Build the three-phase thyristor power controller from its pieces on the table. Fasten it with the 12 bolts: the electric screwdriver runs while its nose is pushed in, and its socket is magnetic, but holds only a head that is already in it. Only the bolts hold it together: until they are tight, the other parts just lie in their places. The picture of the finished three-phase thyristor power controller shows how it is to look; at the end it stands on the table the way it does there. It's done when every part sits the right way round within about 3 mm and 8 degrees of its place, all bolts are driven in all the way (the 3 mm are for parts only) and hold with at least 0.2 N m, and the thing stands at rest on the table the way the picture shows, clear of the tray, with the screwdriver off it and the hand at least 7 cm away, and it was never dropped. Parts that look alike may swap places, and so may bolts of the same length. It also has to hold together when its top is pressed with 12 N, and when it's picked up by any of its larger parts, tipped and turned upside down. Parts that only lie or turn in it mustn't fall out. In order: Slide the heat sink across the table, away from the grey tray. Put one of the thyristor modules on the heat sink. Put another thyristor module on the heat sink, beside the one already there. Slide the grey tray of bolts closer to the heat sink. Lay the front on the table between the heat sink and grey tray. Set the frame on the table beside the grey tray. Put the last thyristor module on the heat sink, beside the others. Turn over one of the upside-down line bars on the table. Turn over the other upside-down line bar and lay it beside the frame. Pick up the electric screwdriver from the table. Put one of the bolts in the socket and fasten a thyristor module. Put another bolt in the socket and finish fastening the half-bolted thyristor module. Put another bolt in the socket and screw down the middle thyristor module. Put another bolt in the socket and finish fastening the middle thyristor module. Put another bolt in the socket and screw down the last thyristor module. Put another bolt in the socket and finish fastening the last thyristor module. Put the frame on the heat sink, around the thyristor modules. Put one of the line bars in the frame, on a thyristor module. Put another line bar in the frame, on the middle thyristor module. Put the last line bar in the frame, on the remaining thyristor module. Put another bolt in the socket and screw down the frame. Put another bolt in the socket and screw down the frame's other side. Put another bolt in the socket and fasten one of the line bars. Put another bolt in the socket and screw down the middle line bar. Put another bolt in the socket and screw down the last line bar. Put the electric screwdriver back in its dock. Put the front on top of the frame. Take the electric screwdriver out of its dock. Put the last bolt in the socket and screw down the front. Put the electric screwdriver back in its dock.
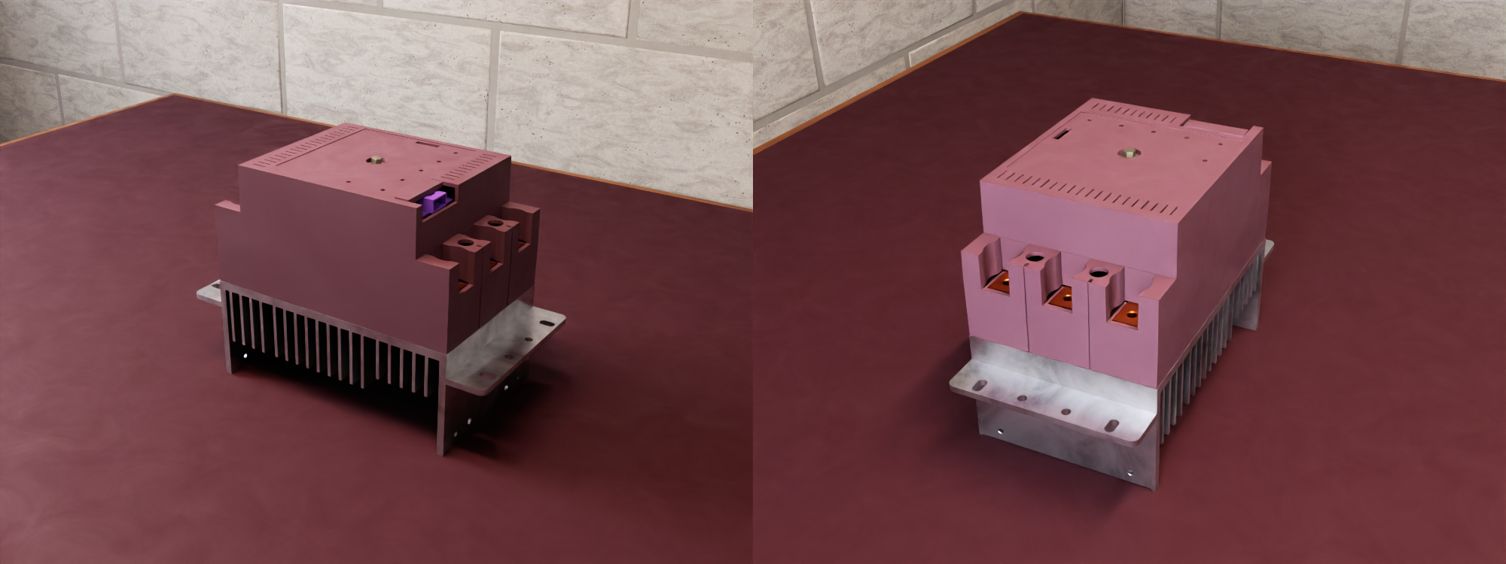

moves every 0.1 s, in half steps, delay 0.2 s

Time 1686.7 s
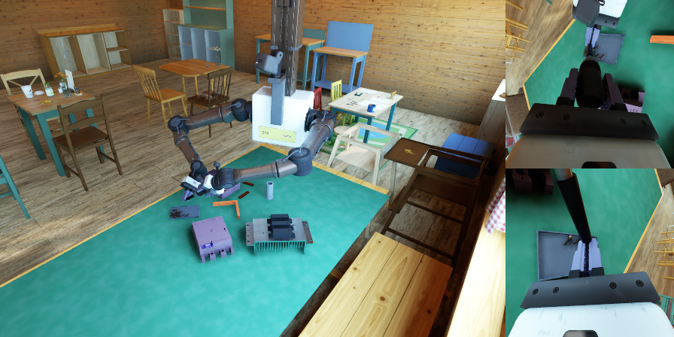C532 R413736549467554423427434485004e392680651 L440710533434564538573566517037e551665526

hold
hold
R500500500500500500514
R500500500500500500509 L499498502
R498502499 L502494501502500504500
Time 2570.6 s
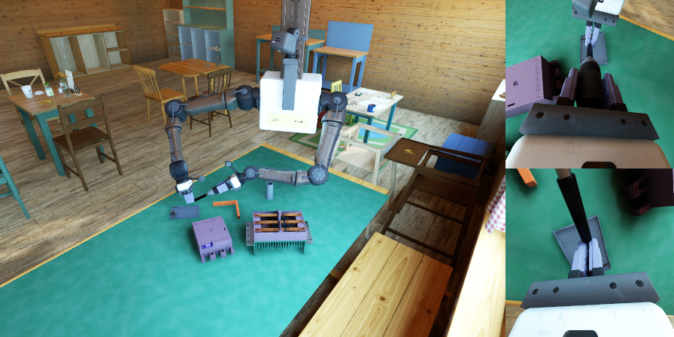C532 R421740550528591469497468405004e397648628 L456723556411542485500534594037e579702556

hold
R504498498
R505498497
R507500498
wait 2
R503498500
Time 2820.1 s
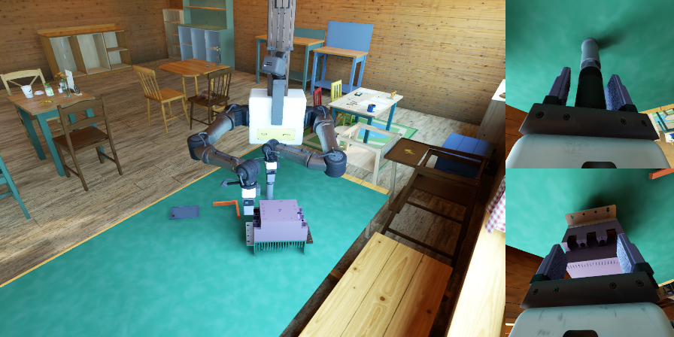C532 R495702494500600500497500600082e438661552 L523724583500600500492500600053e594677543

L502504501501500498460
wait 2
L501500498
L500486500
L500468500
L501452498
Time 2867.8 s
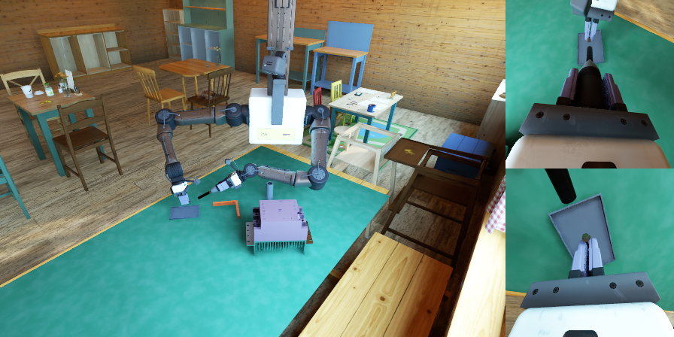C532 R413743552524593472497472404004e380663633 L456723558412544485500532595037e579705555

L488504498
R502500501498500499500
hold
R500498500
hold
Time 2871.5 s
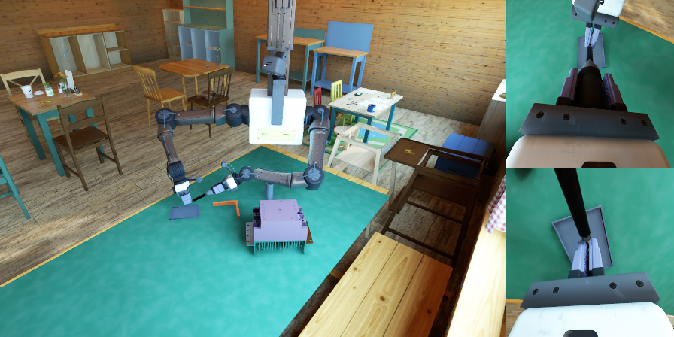C532 R417743551528591469500467405004e380662634 L452725557411543485500533594037e574707557

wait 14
R503498500
R504498501
R507496501
R507496501
R510494500
R512494502
R512494502
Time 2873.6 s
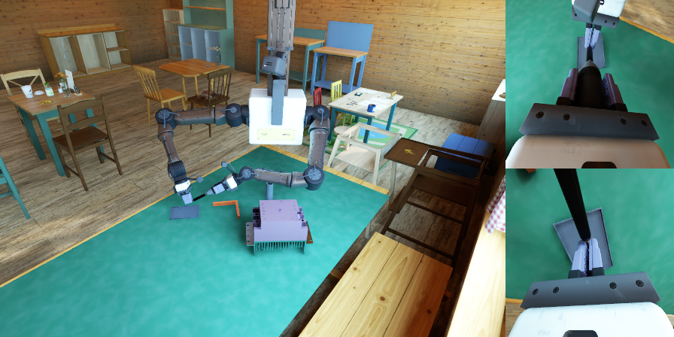C532 R418742552527591469500467405004e380662634 L452725557411543485500533594037e574707557

R512494502
hold
R506496499
R504498498
R506500499
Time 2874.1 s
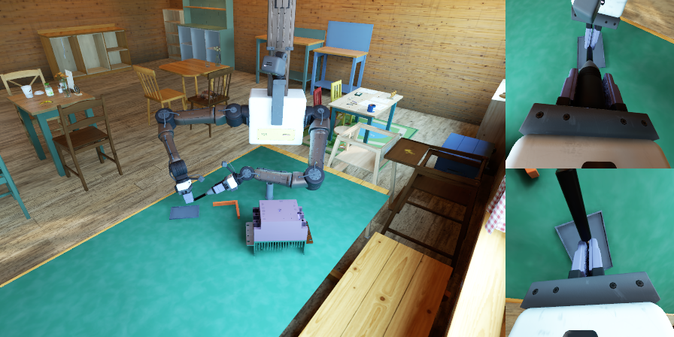C532 R419741552527591468500467406004e380662634 L452724558411543485500533594037e575707557

hold
R506498502
hold
R503498500
R501500498
R501502498
hold
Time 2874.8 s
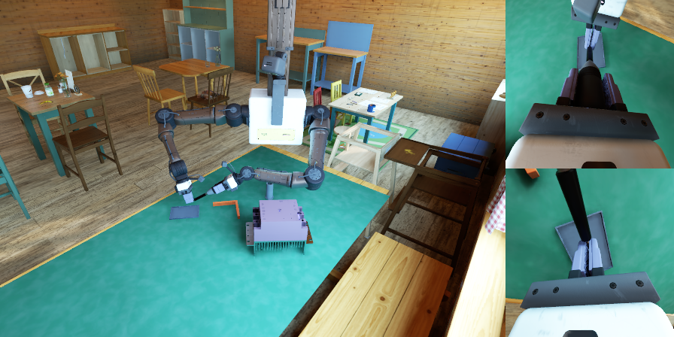C532 R419741552527591468500467405004e380662634 L452724557411543485500533594037e575707557

hold
hold
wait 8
R504496501
R509494502
hold
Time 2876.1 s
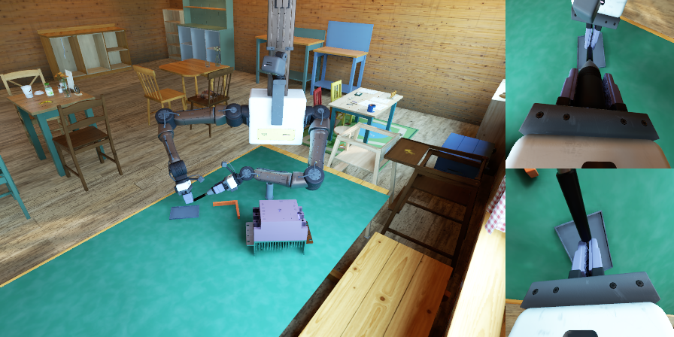C532 R419742552527591468500467405004e380662634 L452725557411543485500533594037e575707557

R507496501
hold
R506498499
hold
R506498502
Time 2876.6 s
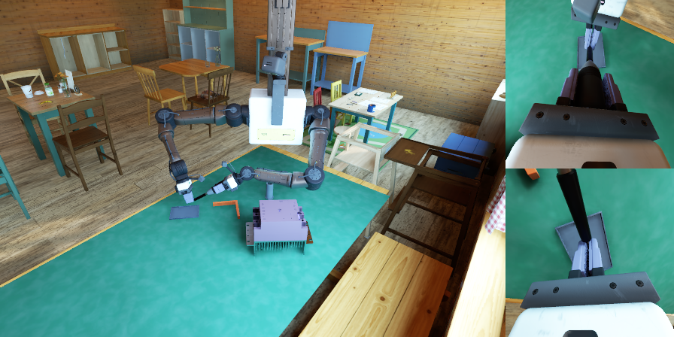C532 R419741552527591468500467406004e380662634 L452724557411543485500533594037e575707557

hold
hold
R503498500
R501500498
hold
hold
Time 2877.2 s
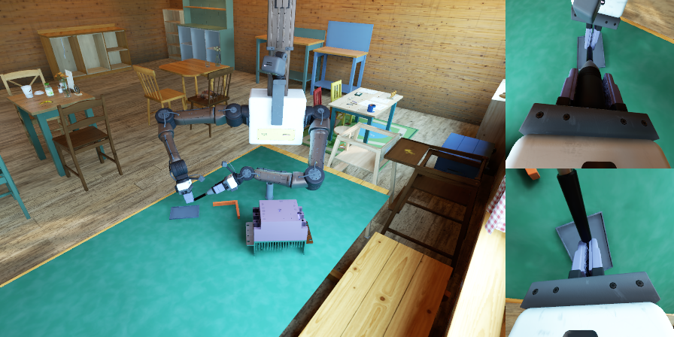C532 R419741552527591468500467405004e380662634 L452724558411543485500533595037e575707557

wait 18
R503500500500498500514
R503500500500498500508
L496500502
R500500500 L506496502502500501500
R496502499 L520488504
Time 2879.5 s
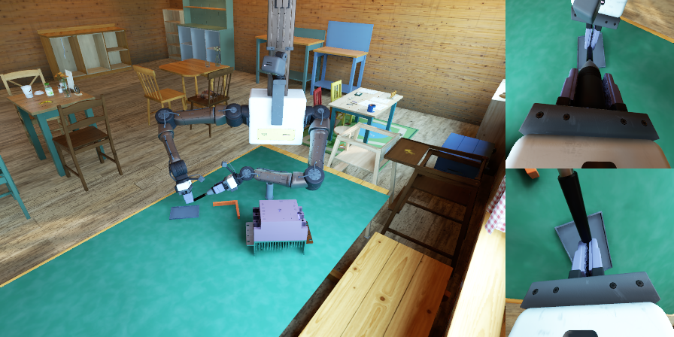C532 R419741552527591469500467406004e380662634 L452725557411543485500533594037e575707557

R493504499 L534470497501500498500
R493506499 L537448487504498493500
R491506498 L536428475505498488500
R490504497 L537416465504498485500
R491504498 L538416461504498483500
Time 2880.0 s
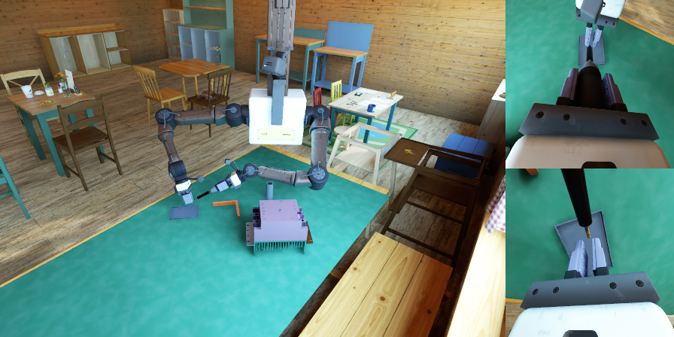C532 R418742552528591469500467406012e380662634 L457721558412544485500532595037e579703554

R493504499 L542418459507498479500
R491504498 L546420457508498481500
R491502498 L551422454507498479500e533398476
R493502496 L554424451508496478500
R494502498 L555424449508496478500
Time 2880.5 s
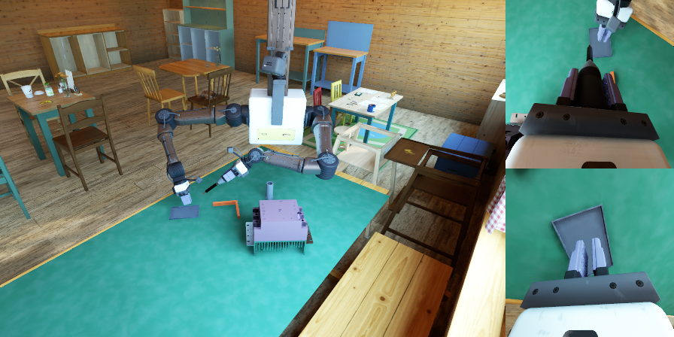C532 R416743551528591469500467405012e380663634 L468698548421560487503525597037e586679544

R496500499500498500500 L555426449506496477500
R500494500500494503500 L557430446508496475500
R504488501502492504500 L559436445508496475500
R510484500502490504500 L560438443508494475500
R512484502502488504500 L564440441507494472500
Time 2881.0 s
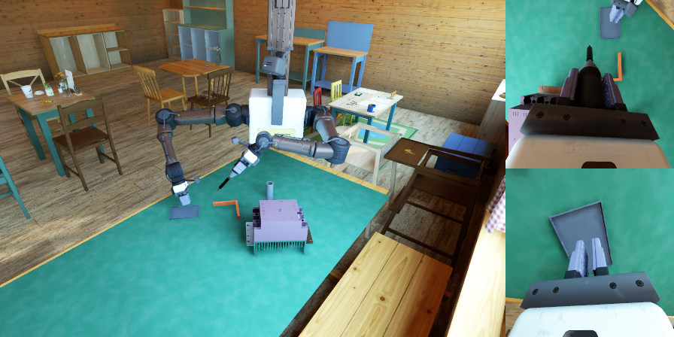C532 R415743551528591469502467405012e380663634 L483680535436576489505518598037e593657541

R513484500501488506500 L567444438509494471500
R513484500499488504500 L572450435507494470500
R514482499500488503500 L575454435507494470500
R513482500502488504500 L576462433508492468500e498452509
R513484500502488504500 L576468430507492467500
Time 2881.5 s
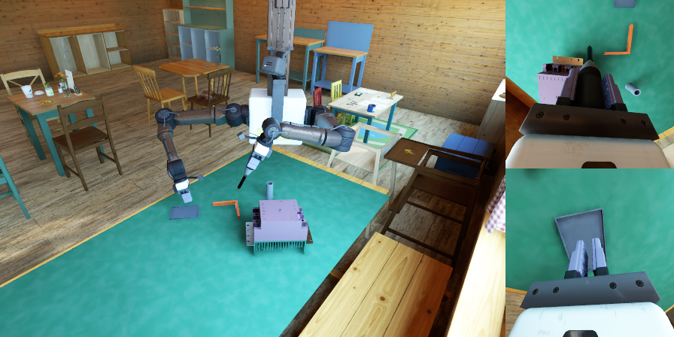C532 R418739551527592473513468406012e380662634 L499666520458590493504509599037e596643542

R513484500502488504500 L577478429505492465500
R514484502501488506500 L577490429507492467500
R514484502499488504500 L571510437507494470500
R513484500500488503500 L559530450503494474500
R510484500503488503500 L538538469501496483500
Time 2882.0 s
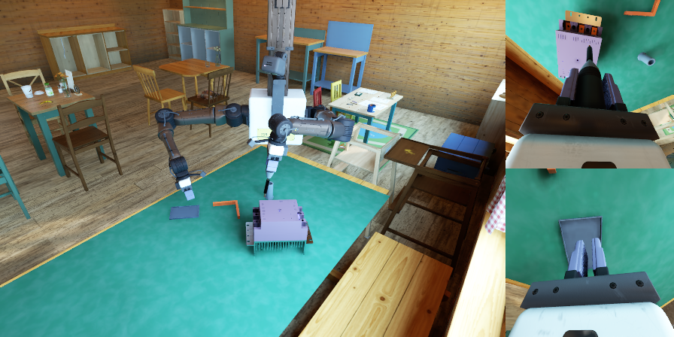C532 R421735552526594477525470408012e380662633 L519659502487599498499502600037e594634544

R510488500500490503500 L517534486e501508498
R506492499 L504522495
hold
hold
hold
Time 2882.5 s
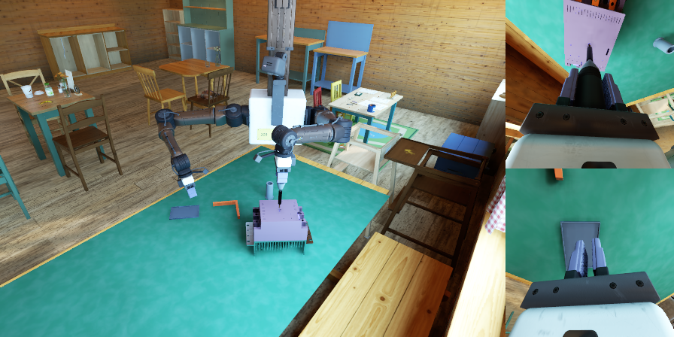C532 R424731552525594479534471410012e380662632 L528667495499600500496500600037e593636543

hold
hold
hold
R500500500
hold
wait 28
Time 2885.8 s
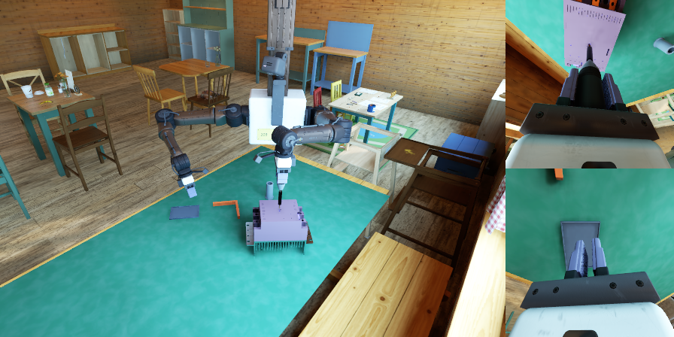C532 R424731552525594479533471410012e380662632 L528668495499600500496500600037e593636543

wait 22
L501500498501500498500
L503506497
L503510497
L501512498
L500510500
hold
hold
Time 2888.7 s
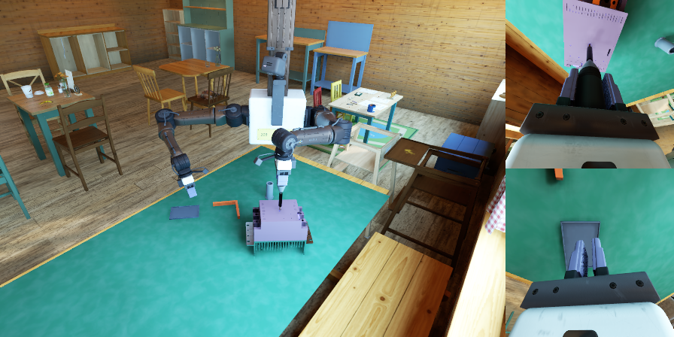C532 R424731552525594479533471410012e380662632 L528670495500600500496500600037e593637543

hold
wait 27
L503500500502500501500
L503502500
L503504500
L500506500
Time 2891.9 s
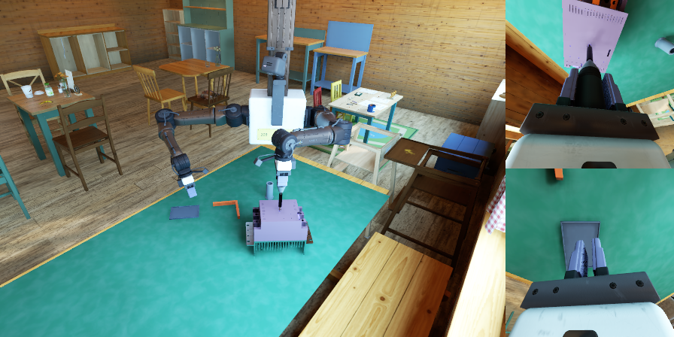C532 R424731552525594479533471410012e380662632 L528671495499600501496499600037e593638543

L500508500
L499510502
L499510502
hold
hold
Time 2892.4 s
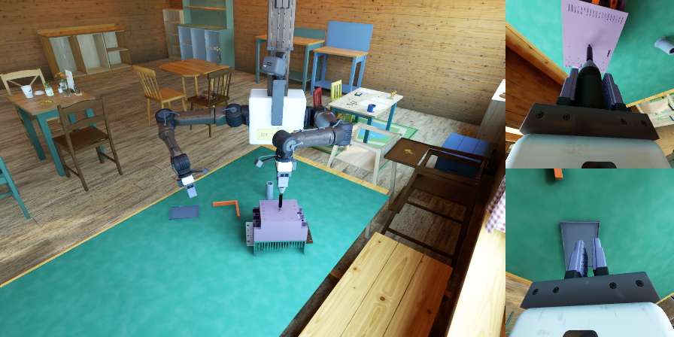C532 R424731552525594479533471410012e380662632 L528672495499600501496499600037e594638543

hold
hold
L500490500
L500480500
L500482500
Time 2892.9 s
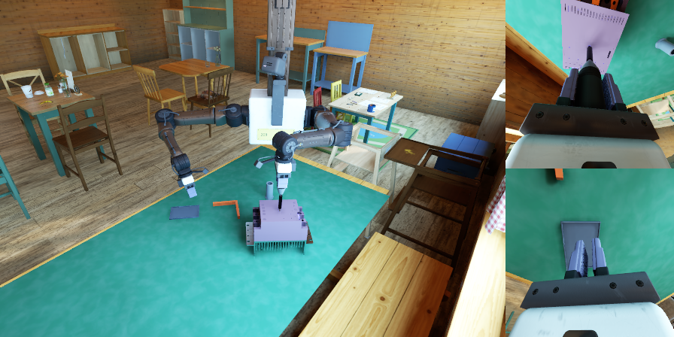C532 R424731552525594479533471410012e380662632 L528673495499600500496499600037e594639543

hold
hold
hold
hold
hold
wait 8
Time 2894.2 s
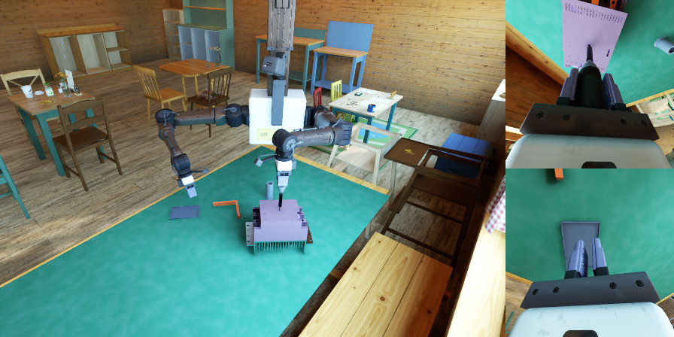C532 R424731552525594479533471410012e380662632 L528671495499600501496499600037e593638543

hold
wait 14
L500498500499502502500
hold
L501502498
L500504500
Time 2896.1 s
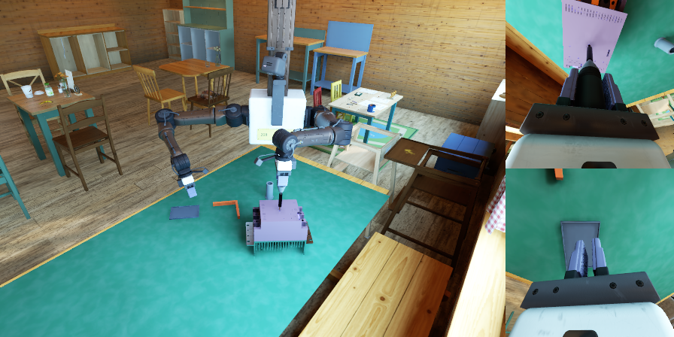C532 R424731552525594479533471410012e380662632 L528671495499600500497500600037e594638543

L500506500
L500506500
L500506500
hold
L500500500
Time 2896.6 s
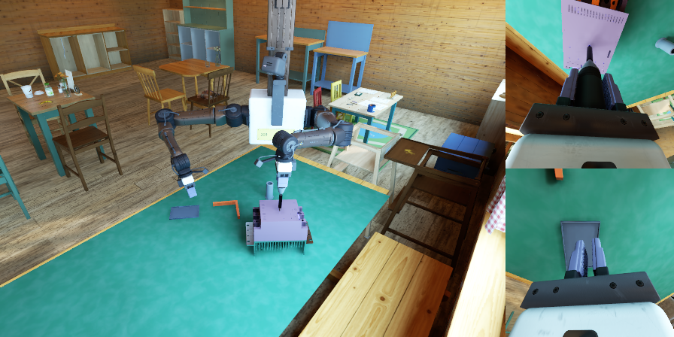C532 R424731552525594479533471410012e380662632 L528672495498600500497500600037e594639543

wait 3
L500500500
L500506500
L500512500
L500514500
L500512500
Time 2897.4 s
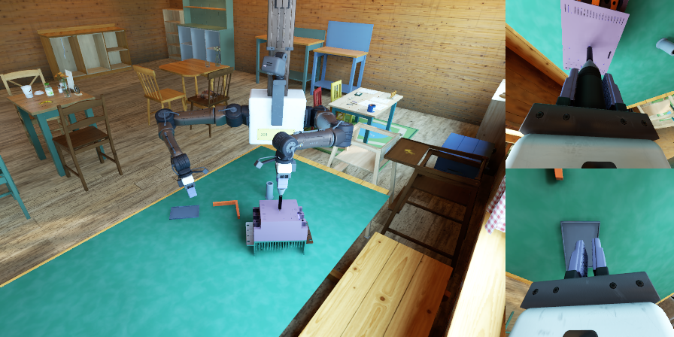C532 R424731552525594479533471410012e380662632 L528674495498600500497500600037e595640543

L500510500
L500508500
hold
L500508500
hold
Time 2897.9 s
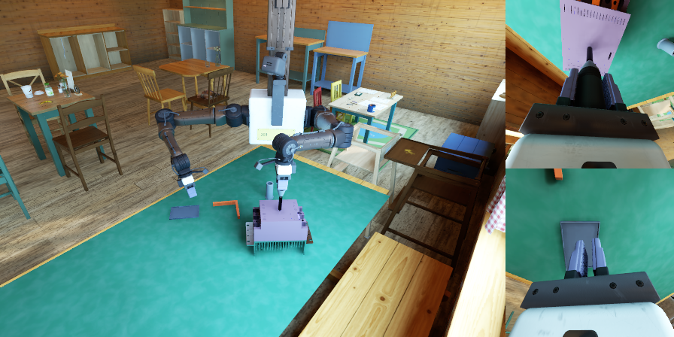C532 R424731552525594479533471410012e380662632 L528675495499600500497500600037e595641542

L500508500
hold
L502508501
hold
L500510500
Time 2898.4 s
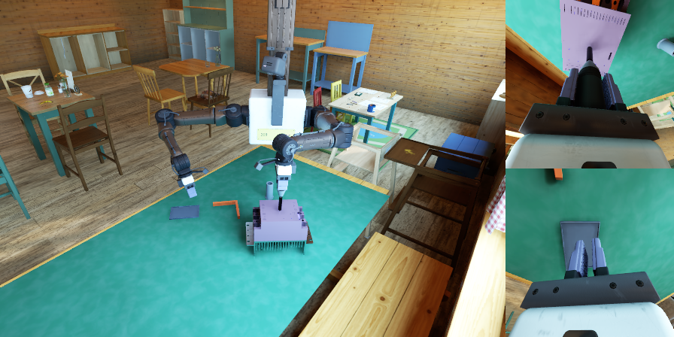C532 R424731552525594479533471410012e380662632 L528675495499600500497500600037e595641542

hold
hold
L499508502
hold
hold
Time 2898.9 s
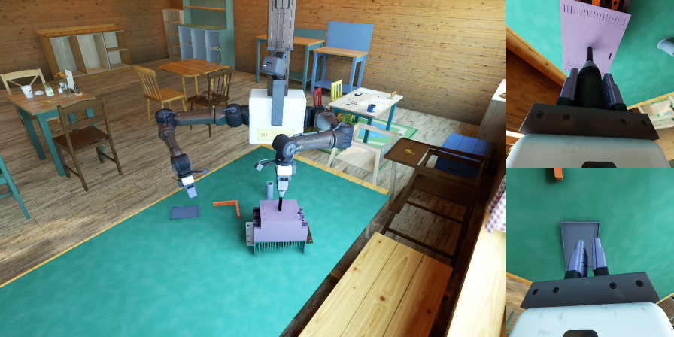C532 R424731552525594479533471410012e380662632 L528676495498600500497499600037e595641542

hold
L500508500
hold
L500510500
hold
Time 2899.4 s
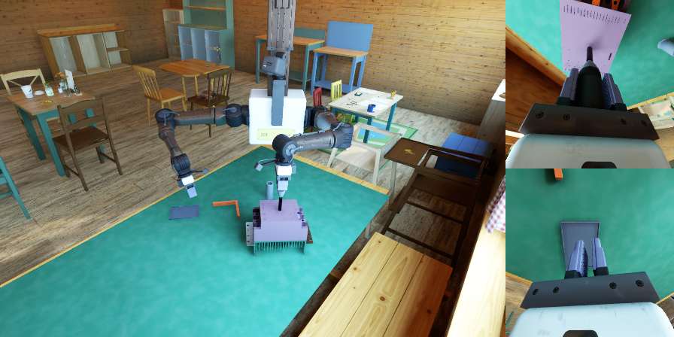C532 R424731552525594479533471410012e380662632 L528676495499600500497500600037e595641542

hold
L500510500
hold
hold
L498508499
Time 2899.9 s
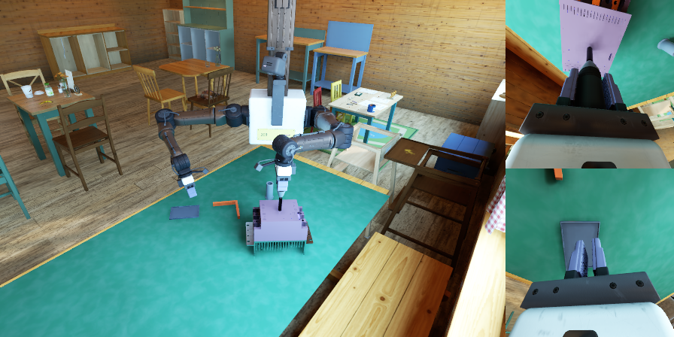C532 R424731552525594479533471410012e380662632 L528676495499600500497500600037e595642542

hold
L500510500
hold
L499510502
hold
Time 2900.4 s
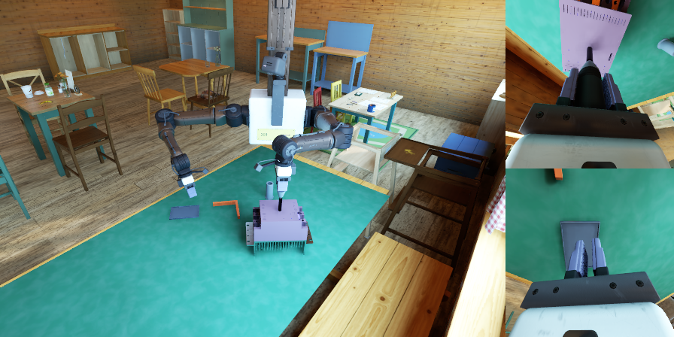C532 R424731552525594479533471410012e380662632 L528677495499600501497499600037e594642542

hold
hold
hold
L500508500
hold
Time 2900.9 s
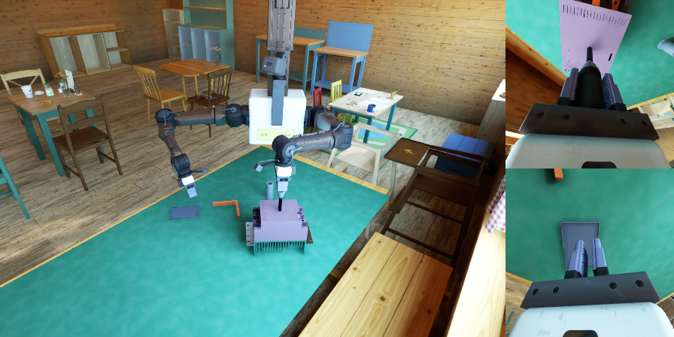C532 R424731552525594479533471410012e380662632 L528677495499600500497500600037e595642542

hold
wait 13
L500496500
L502478501
L503446500e495466506
L504410498
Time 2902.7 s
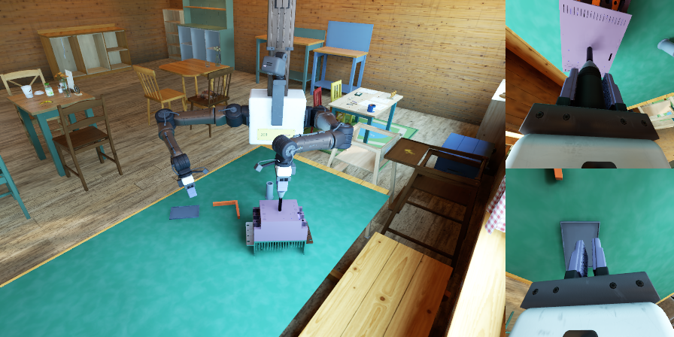C532 R424731552525594479533471410012e380662632 L528676495499600500497499600037e595642542

L503424497
hold
hold
L500500500
hold
